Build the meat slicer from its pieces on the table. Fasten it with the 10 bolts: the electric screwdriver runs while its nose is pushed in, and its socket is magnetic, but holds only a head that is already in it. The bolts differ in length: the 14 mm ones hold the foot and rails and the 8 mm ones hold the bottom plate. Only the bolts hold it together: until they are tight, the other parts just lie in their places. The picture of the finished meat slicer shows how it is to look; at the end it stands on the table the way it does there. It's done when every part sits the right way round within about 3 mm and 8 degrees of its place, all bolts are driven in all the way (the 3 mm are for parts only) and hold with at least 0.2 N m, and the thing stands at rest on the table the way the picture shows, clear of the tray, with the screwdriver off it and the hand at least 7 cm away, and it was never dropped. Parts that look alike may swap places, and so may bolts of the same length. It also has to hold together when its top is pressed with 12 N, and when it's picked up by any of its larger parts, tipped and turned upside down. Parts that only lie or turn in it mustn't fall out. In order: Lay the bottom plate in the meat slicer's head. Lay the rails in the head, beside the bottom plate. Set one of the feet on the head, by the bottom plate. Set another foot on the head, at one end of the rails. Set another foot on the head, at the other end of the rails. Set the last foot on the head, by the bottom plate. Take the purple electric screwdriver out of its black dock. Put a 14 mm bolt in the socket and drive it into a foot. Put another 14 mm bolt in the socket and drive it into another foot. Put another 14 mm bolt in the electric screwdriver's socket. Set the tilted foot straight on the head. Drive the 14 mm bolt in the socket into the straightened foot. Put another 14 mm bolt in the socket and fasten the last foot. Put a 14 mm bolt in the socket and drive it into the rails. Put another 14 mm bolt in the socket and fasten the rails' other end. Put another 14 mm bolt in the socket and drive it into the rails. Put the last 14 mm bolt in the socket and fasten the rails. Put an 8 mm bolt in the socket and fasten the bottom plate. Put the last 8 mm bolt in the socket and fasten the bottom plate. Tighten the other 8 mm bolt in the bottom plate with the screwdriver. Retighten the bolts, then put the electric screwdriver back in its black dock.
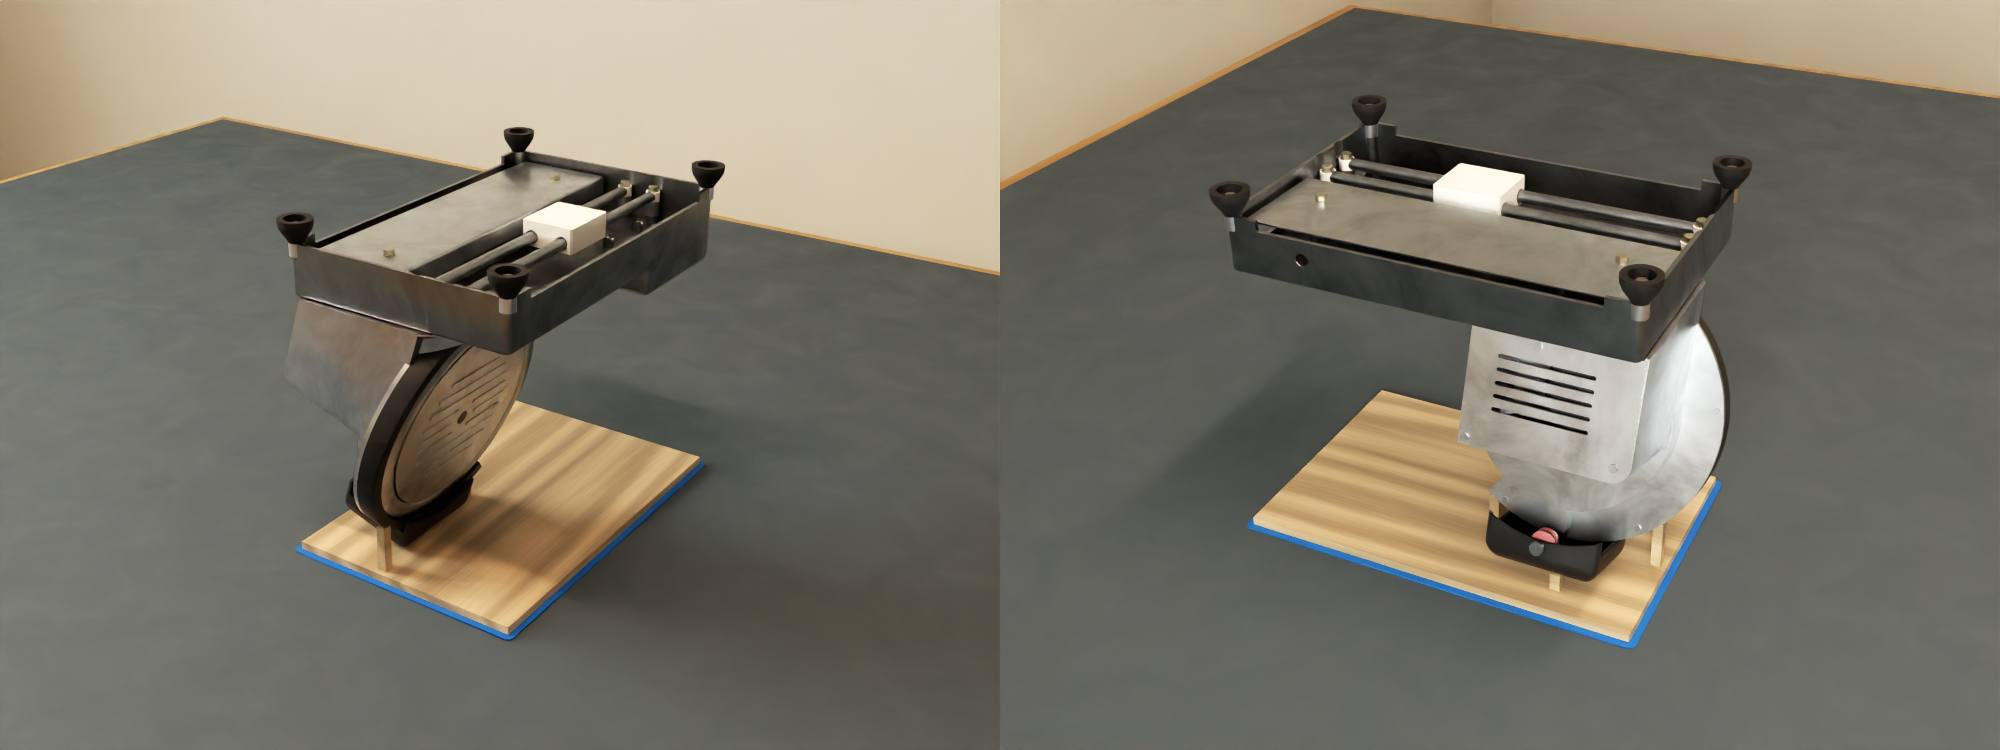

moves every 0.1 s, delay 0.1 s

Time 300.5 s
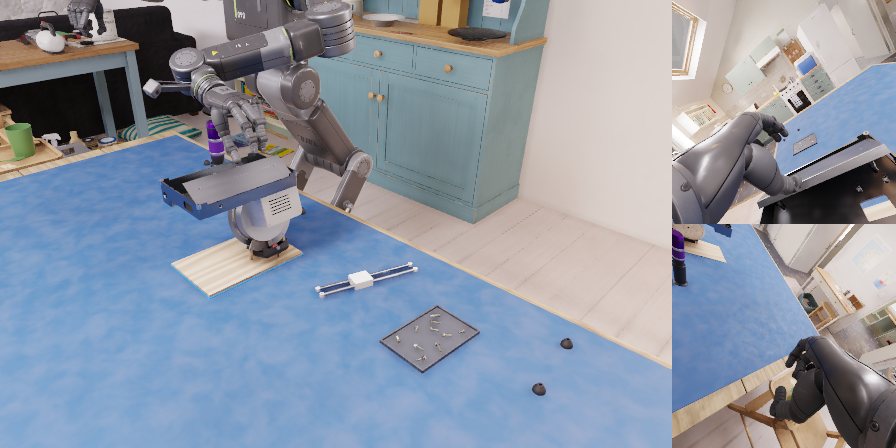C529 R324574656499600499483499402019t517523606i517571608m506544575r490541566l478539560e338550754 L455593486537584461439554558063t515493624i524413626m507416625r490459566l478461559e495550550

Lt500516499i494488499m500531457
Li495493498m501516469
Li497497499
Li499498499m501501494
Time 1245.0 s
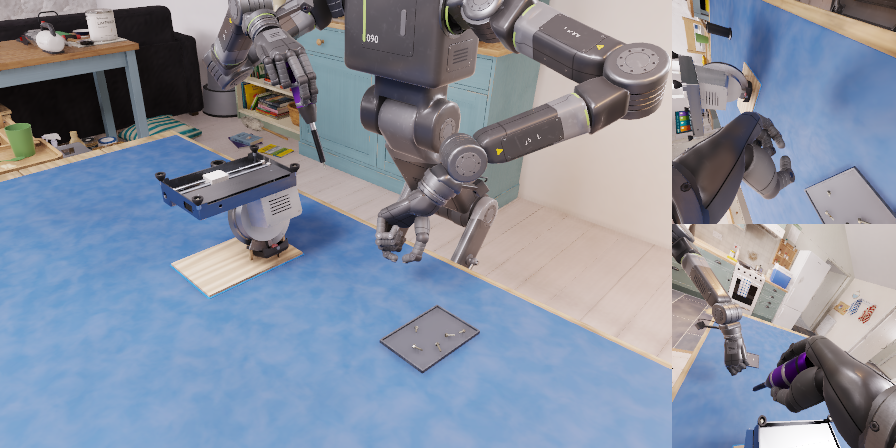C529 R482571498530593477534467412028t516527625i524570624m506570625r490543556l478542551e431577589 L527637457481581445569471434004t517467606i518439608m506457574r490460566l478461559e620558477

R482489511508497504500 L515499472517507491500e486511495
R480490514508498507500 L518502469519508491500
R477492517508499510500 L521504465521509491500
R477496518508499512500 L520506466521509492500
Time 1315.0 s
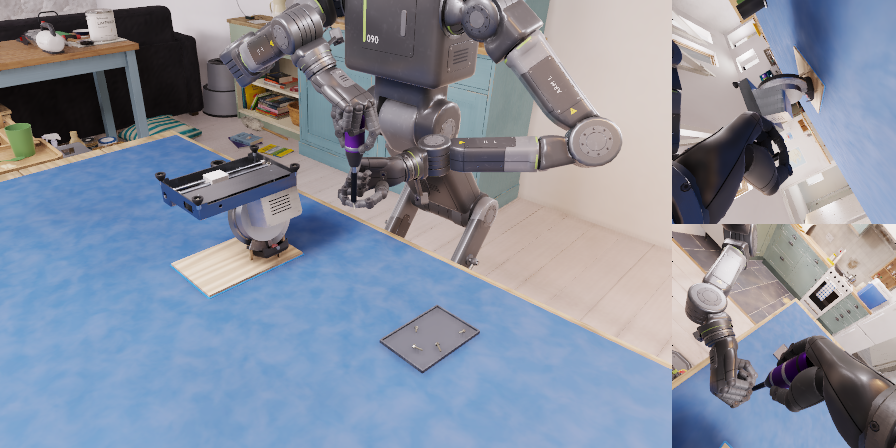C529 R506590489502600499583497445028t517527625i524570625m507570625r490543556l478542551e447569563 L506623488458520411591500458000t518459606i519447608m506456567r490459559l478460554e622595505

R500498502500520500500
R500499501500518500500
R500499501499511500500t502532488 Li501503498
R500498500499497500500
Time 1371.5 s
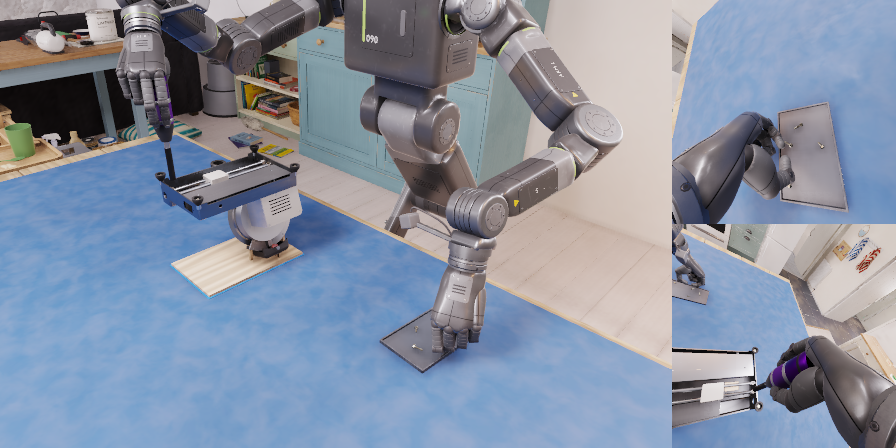C529 R422574480503600498518497402028t517527624i524570625m506570625r490543556l478542551e440563567 L543651426512596527537471588004t517467606i518439607m507456574r490459566l478461559e608585484

L497503507e499499500
Rt502532488 L495500509
R500498502 L495497508
L497495507499500500500
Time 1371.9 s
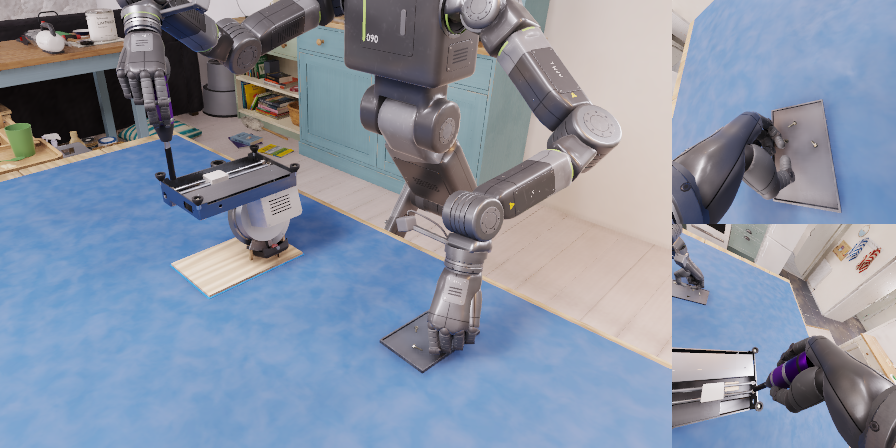C529 R422574480503600498518497402028t517527624i524570625m506570625r490543556l478542551e440562567 L542653428512596526537471588004t517467606i518439607m507456574r490459566l478461559e608585484

L498490503497500501500
L499486498491500504500
L498485494483500507500
L497487495480500508500
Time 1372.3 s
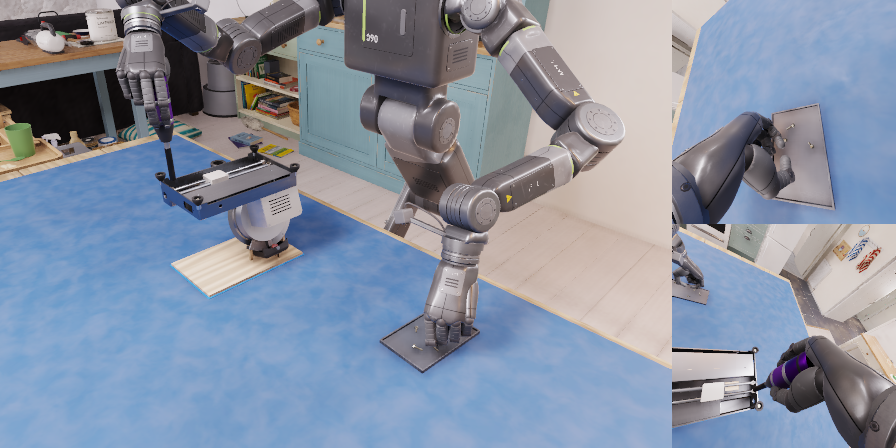C529 R422574480503600498518498402028t517527624i524570625m506570625r490543556l478542551e440562567 L541650429510597521537477590004t517467606i518439607m507456574r490459566l478461559e610584485

L497488496481500508500
L498491498487500506500
hold
L499498500
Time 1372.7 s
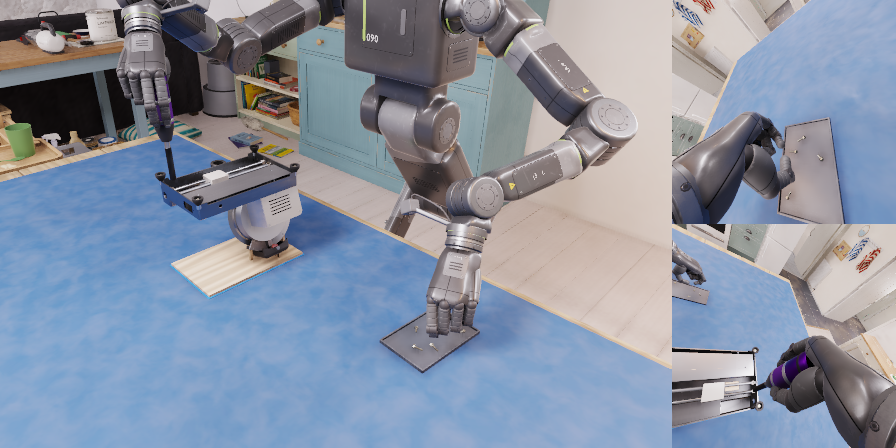C529 R422574480503600498518497402028t517527624i524570625m506570625r490543556l478542551e440562567 L540646426500600497538503592004t517467606i518439607m507456574r490459566l478461559e617584489

hold
hold
hold
hold
hold
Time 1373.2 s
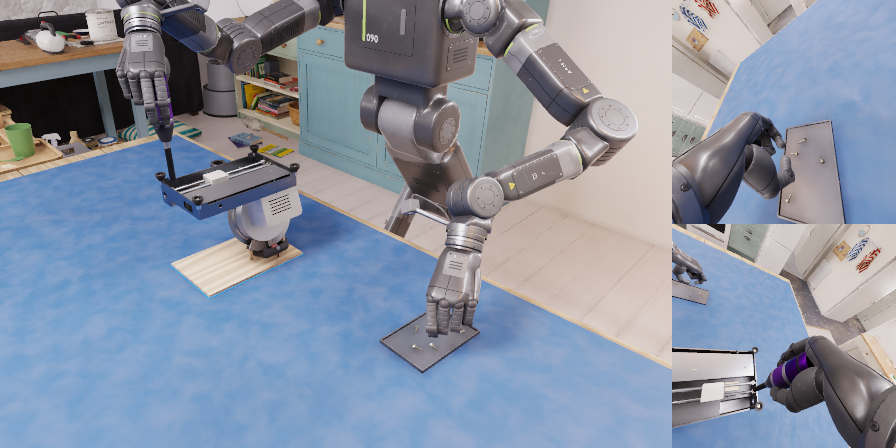C529 R422574480503600498518497402028t517527624i524570625m506570625r490543556l478542551e440562567 L539646426500600496538504592004t517467606i518439607m507456574r490459566l478461559e617584489

hold
hold
hold
hold
hold
hold
hold
hold
hold
hold
hold
hold
hold
hold
hold
hold
hold
hold
hold
hold
hold
hold
hold
hold
hold
hold
hold
hold
hold
hold
Rt503532488
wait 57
L500497502500503500500
L499495502500507500500
L497492503501513499500
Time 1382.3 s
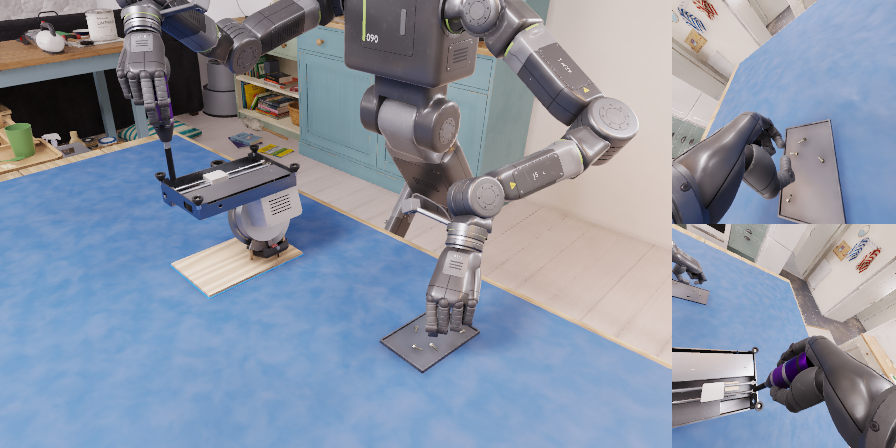C529 R422574480503600498518497402028t517527624i524570625m506570625r490543556l478542551e440562567 L539646426500600496541504591004t517467606i518439607m507456574r490459566l478461559e617584489

L495488504501519499500
L493485504502527499500
L493484504502532499500
L493484502502535500500
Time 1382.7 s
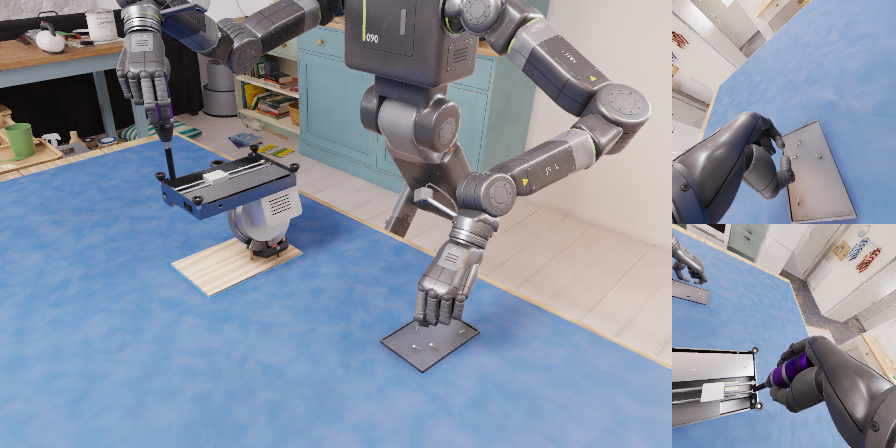C529 R422574480503600498518497402028t517527624i524570625m506570625r490543556l478542551e440562567 L537642427501600498566501575004t517467606i518439607m507456574r490459566l478461559e619577485

L494487501501536502500
L495492498500537503500
L495498496499536503500
L494504494499537503500
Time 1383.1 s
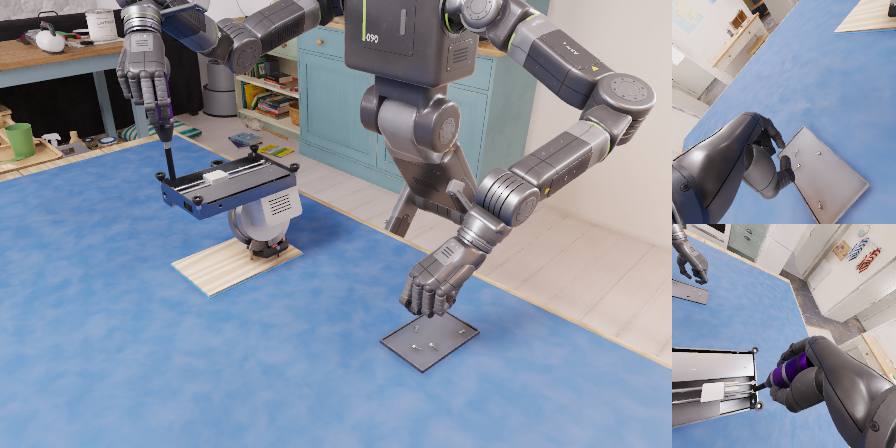C529 R422574480503600498518497402028t517527624i524570625m506570625r490543556l478542551e440562567 L536639426499600500593501535004t517467606i518439607m507456574r490459566l478461559e618571481

L493510494498537502500
L493513495498535501500
L494514495499531501500
L495511497500524500500
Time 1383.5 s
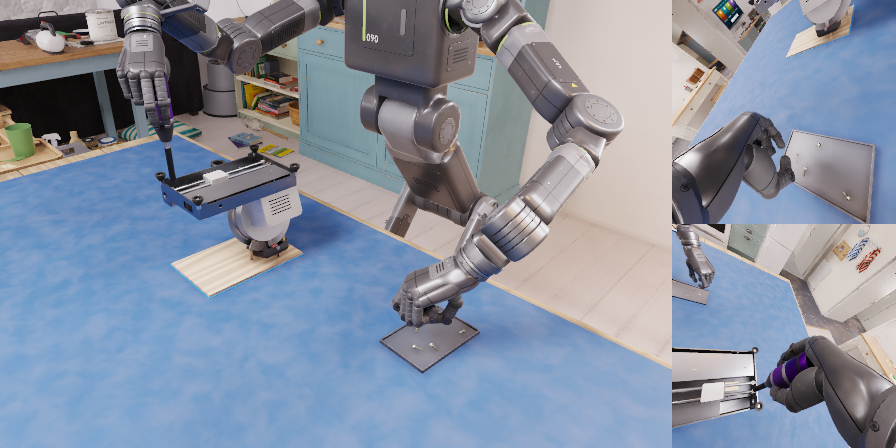C529 R422574480503600498518497402028t517527624i524570625m506570625r490543556l478542551e440562567 L533643423496600500599504488004t517467606i518439607m507456574r490459566l478461559e604579478

L496508499500517500500
L498504500499510499500
hold
hold
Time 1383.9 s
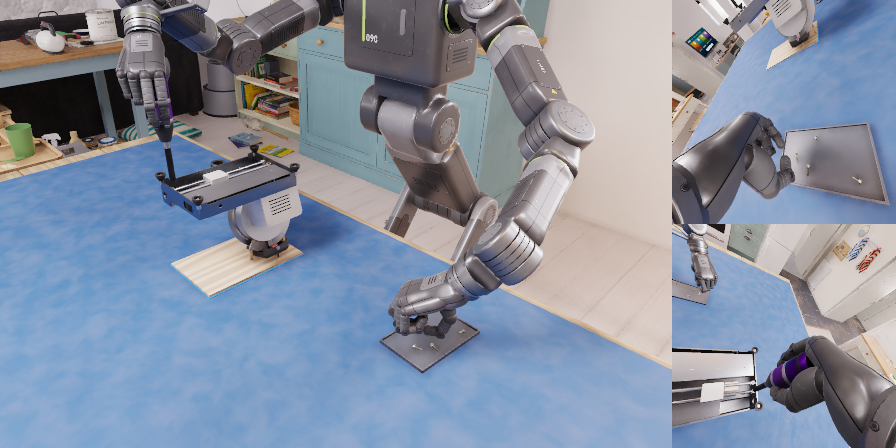C529 R422574480503600498518497402028t517527624i524570625m506570625r490543556l478542551e440563567 L532647422496600501594504467004t517467606i518439607m507456574r490459566l478461559e592581475

hold
L500498501
hold
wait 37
L501499502499500497500
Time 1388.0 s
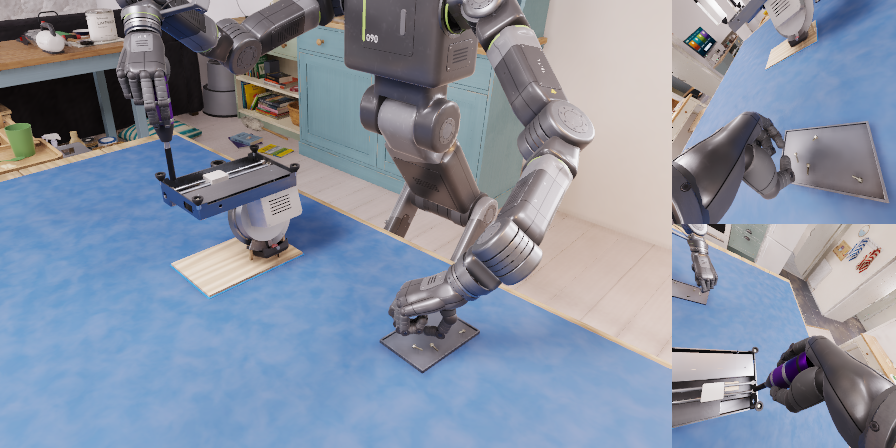C529 R422574480503600498518497402028t517527624i524570625m506570625r490543556l478542551e440562567 L532646422496600500594503467004t517467606i518439607m507456574r490459566l478461559e591581475

L503501503497500494500
L504502504495500489500
L506504505494500484500
Rt502532488i498483495 L505505506494500483500
